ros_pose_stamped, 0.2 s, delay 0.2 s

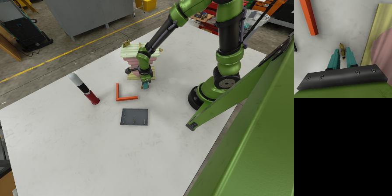R 318 182 787, 0 0 -100, 87 -49 0, 22. Camera 28 452 1291, 36 -36 -86, -71 -71 0
pose: {position: {x: 0.3180, y: 0.1822, z: 0.7872}, orientation: {x: -0.863, y: -0.505, z: 0.001, w: 0.000}}
gripper: {position: 0.0224}

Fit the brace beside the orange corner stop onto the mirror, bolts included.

pose: {position: {x: 0.3183, y: 0.1825, z: 0.7871}, orientation: {x: -0.863, y: -0.505, z: 0.001, w: 0.000}}
gripper: {position: 0.0138}
